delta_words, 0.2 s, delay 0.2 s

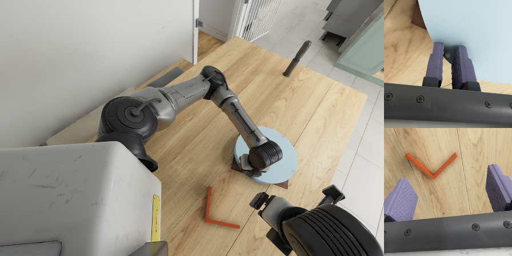R 199 413 -12, 12 98 12, 70 0 -71, 94. L 234 623 160, 0 100 0, 100 0 -8, 16. Base. Camera 687, 0 87 50, 100 0 0

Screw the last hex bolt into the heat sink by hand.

R right 0 L right 0 close 16 B500500500
